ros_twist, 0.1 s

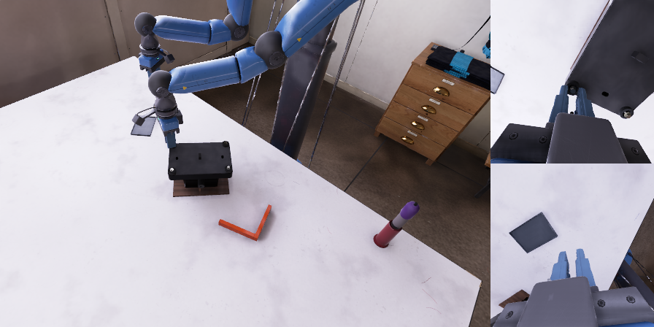R 367 -380 147, 0 0 -100, -93 -36 0, 15. L 525 -108 122, 0 0 -100, 41 91 0, 16. Base. Camera 935 495 835, -54 -38 -75, -65 75 9

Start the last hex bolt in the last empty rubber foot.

right_twist: {linear: {x: 0.000, y: 0.000, z: 0.000}, angular: {x: 0.00, y: 0.00, z: 0.00}}
right_gripper: {position: 0.015}
left_twist: {linear: {x: 0.006, y: 0.009, z: 0.000}, angular: {x: 0.00, y: 0.00, z: 1.66}}
left_gripper: {position: 0.022}
cmd_vel: {linear: {x: 0.000, y: 0.000}, angular: {z: 0.00}}
